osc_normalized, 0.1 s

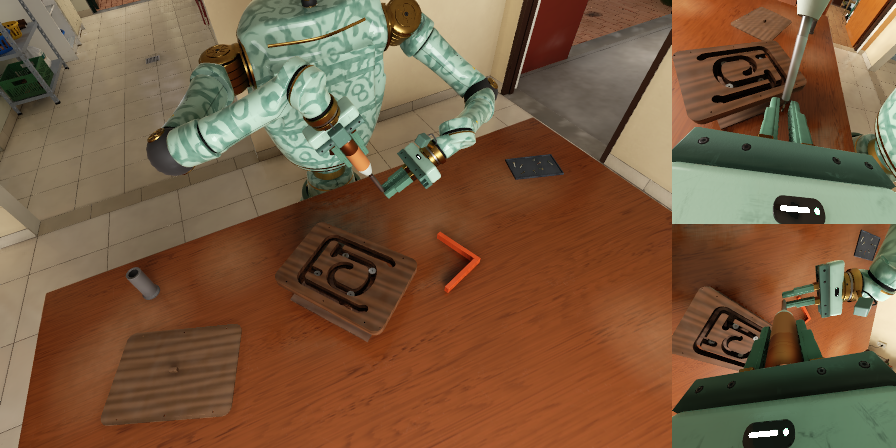R 420 -47 338, 0 42 -91, 0 91 42, 34. L 420 31 197, -1 -88 -48, -100 0 0, 14. Base. Camera 1014 -264 840, -64 16 -75, 37 92 -11

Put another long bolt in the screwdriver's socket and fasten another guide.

[0.000, 0.000, 0.000, 0.000, 0.000, 0.000, 0.56, -0.001, 0.001, 0.002, 0.000, 0.000, 0.000, 0.82, 0.000, 0.000, 0.000]
